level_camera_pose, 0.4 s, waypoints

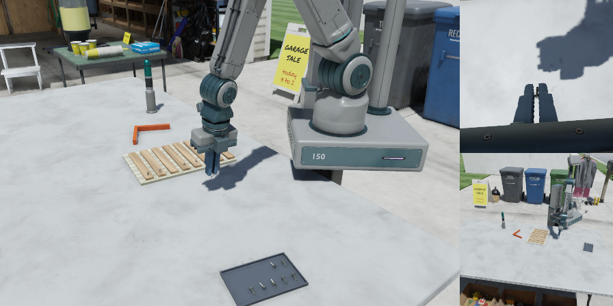R -50 481 869, -10 99 7, 85 5 53, 6. Base. Camera 556, 0 44 90, 100 0 0
R487620467490599507585505553006 B500500500

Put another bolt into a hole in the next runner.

R488621506519594471582501557000
